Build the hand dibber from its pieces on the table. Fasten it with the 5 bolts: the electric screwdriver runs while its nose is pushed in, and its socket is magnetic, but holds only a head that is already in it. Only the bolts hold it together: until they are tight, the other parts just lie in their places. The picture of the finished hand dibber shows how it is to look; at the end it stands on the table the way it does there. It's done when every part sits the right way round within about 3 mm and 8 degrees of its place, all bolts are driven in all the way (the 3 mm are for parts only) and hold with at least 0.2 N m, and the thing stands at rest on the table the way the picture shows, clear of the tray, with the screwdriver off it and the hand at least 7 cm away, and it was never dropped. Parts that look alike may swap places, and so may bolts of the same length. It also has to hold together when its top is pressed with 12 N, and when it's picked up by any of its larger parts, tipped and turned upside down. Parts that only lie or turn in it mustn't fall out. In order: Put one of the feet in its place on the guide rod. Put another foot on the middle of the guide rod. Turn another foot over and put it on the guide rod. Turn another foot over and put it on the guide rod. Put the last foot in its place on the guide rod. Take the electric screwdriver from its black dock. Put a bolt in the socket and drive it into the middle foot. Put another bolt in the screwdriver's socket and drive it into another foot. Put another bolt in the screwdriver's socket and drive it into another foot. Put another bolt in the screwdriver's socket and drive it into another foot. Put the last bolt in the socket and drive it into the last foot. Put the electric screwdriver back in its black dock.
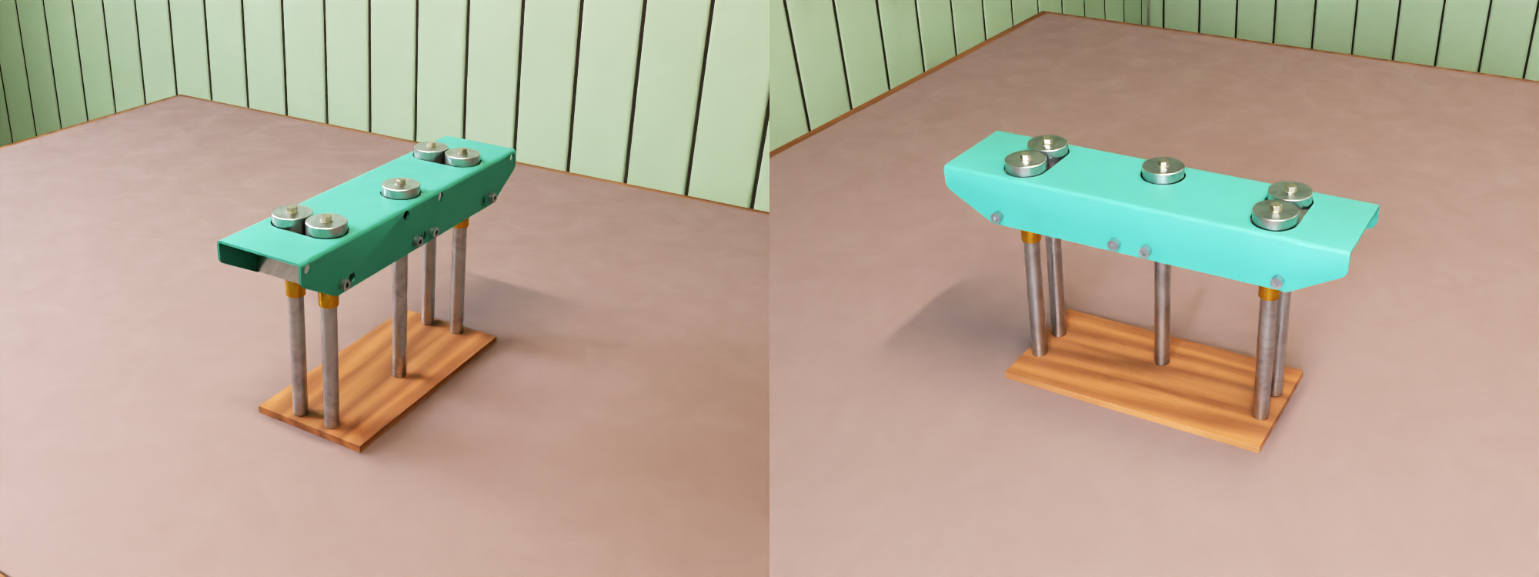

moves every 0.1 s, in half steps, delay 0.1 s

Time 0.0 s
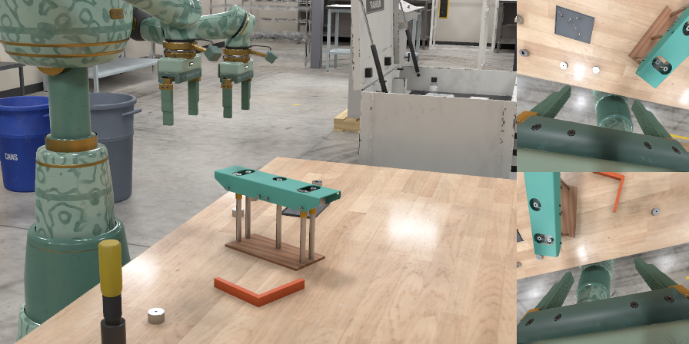C515 R458578643500600499462499407110e410492598 L487590720500600500464500407110e425537755

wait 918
E492490
E473467
E453443
E443432
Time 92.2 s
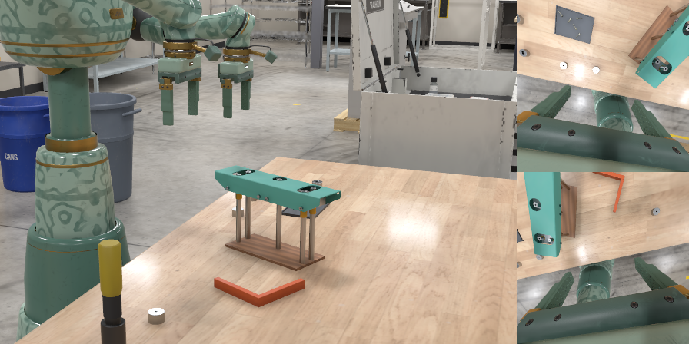C515 R458578643500600499462499407110e410492598 L487590720500600500464500407110e425537755

E454445
hold
hold
hold
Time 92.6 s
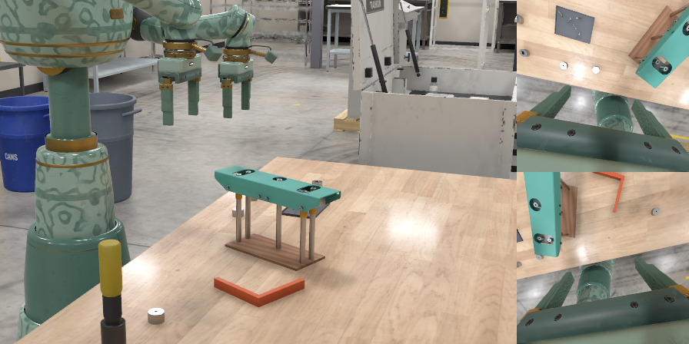C515 R458578643500600499462499407110e410492598 L487590720500600500464500407110e425537755

hold
hold
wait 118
B502503500
B506512500
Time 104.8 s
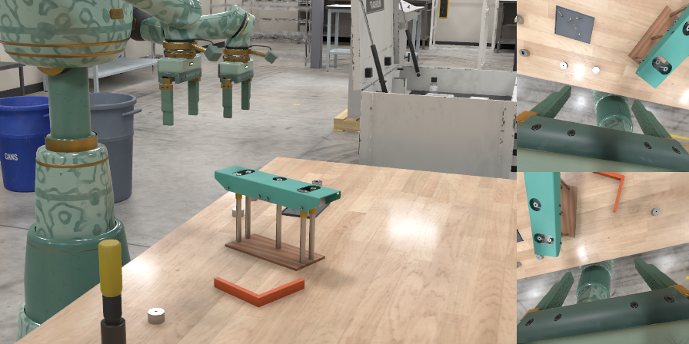C515 R458578643500600499462499407110e410492598 L487590720500600500464500407110e425537755

B511522500
B513526500
B510520500
hold
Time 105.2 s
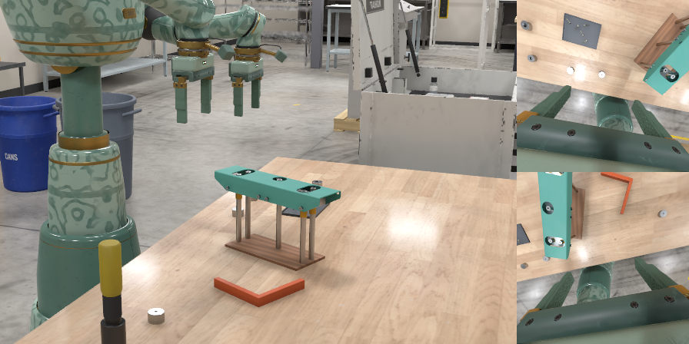C515 R466578650500600499463499407110e417492604 L495590727500600500464500407110e431537761

hold
hold
L497498497
hold
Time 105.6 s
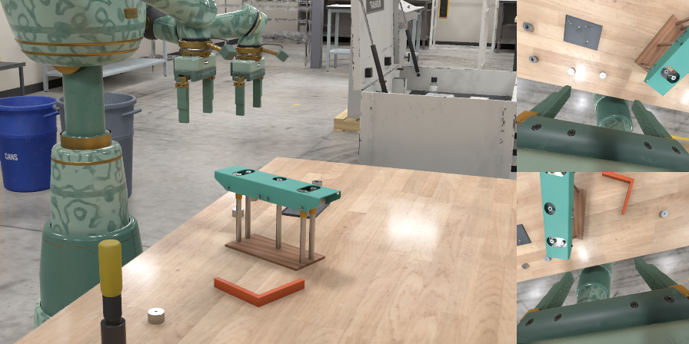C515 R465578650500600499462500407110e419492606 L494589726500600501464501407110e433537762

hold
hold
R494498496
hold
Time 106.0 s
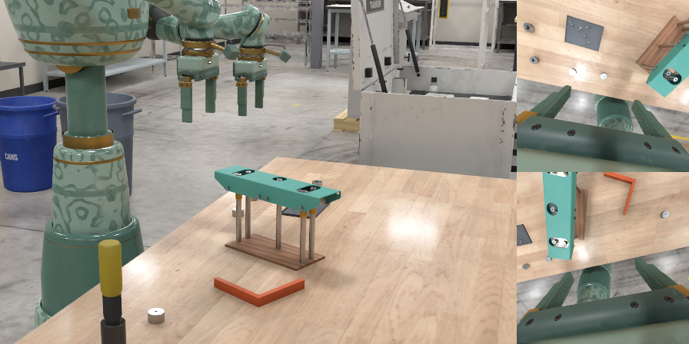C515 R466578651500600499462499407110e419492606 L496590728500600500464500407110e433537763

hold
hold
hold
hold
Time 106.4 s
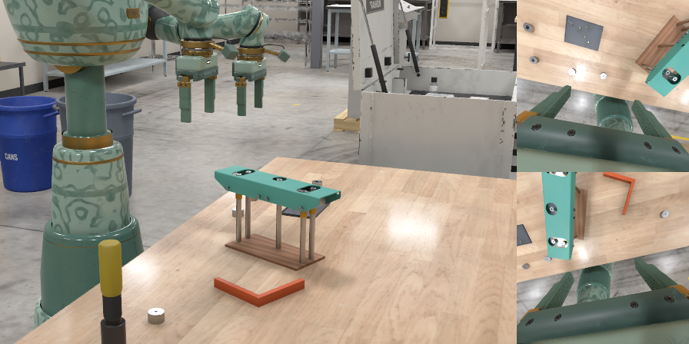C515 R466578651500600499462499407110e418492606 L495590727500600500464500407110e433537762

hold
hold
hold
hold
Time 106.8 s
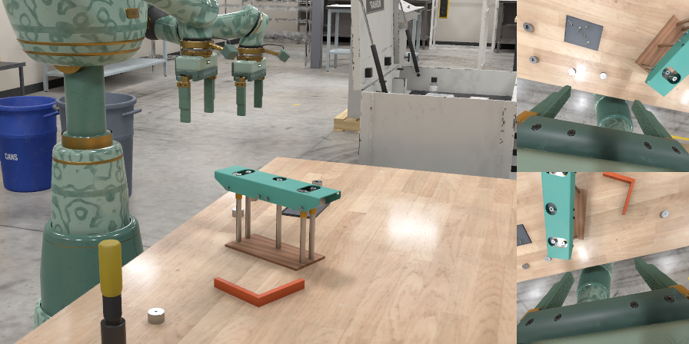C515 R466578651500600499462499407110e419492606 L495590727500600500464500407110e433537762

hold
hold
hold
hold
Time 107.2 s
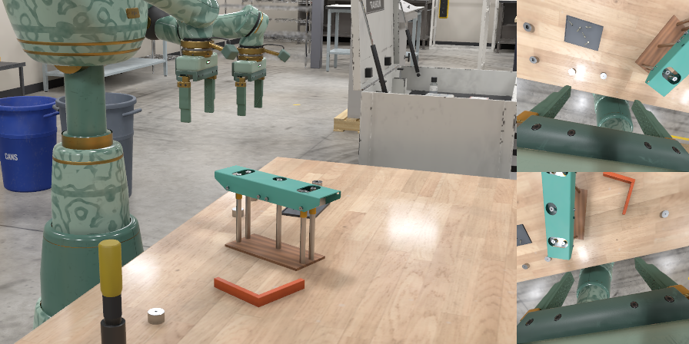C515 R466578651500600499462499407110e419492606 L495590727500600500464500407110e433537762

hold
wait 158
L500498496
L505494481497504497500
L512486461491506495500e519498503
